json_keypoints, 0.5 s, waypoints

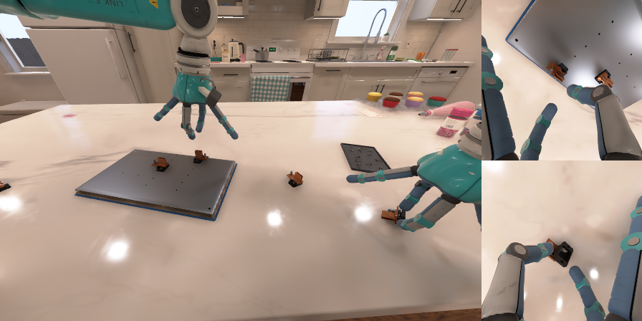R 364 -258 29, 9 12 -99, -79 61 0, 32, tips 0 -23 123, 96 0 109, 0 23 123, -94 0 111. L 513 145 100, 5 16 -99, -99 12 -4, 22, tips 0 18 123, 96 0 109, 0 -17 123, -96 0 109. Base. Camera 166 7 256, 83 7 -56, 8 -100 0
{"right": {"points": [352.6, -272.9, 147.9, 384.5, -274.1, 29.3, 343.1, -242.2, 29.4], "thumb": [0.0, -22.8, 123.2], "index": [96.0, 0.0, 108.8], "middle": [0.0, 22.9, 123.4], "ring": [-94.0, 0.0, 110.5]}, "left": {"points": [507.0, 126.1, 218.5, 492.7, 147.3, 99.4, 534.2, 142.2, 100.9], "thumb": [0.0, 17.8, 123.4], "index": [96.1, 0.0, 108.7], "middle": [0.0, -17.5, 123.0], "ring": [-95.9, 0.0, 108.9]}, "base": [0.0, 0.0, 0.000]}

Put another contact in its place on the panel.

{"right": {"points": [353.1, -272.9, 146.8, 380.9, -270.8, 28.3, 348.0, -245.5, 28.3], "thumb": [0.0, -17.8, 123.2], "index": [95.4, 0.0, 109.1], "middle": [0.0, 16.9, 123.4], "ring": [-96.3, 0.0, 108.3]}, "left": {"points": [507.1, 125.9, 218.5, 492.4, 147.3, 99.5, 534.5, 142.2, 100.9], "thumb": [0.0, 17.9, 123.4], "index": [96.2, 0.0, 108.9], "middle": [0.0, -17.9, 122.9], "ring": [-96.1, 0.0, 108.8]}, "base": [-0.2, 0.0, 0.000]}
